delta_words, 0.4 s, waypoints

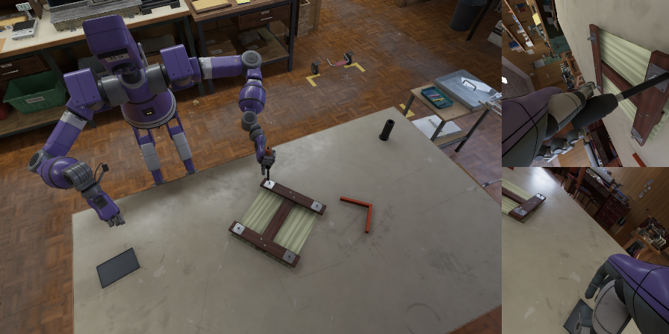R -535 947 507, 0 100 -1, 67 0 -74, 5, tips 17 33 106, 18 62 107, 7 44 75, -10 40 66. L 70 942 739, 87 34 -36, 41 -8 91, 0, tips 65 -96 79, 21 -30 70, 5 -26 63, -11 -25 56. Base. Camera 1119, -4 79 61, 100 5 0

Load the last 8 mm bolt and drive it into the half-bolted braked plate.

R right 0 open 1t500500500i500500500m500500500r500500499 L right 1 down 4 away 1 tipaway 0t499499501i500500497m500497498r500498496 B500500500
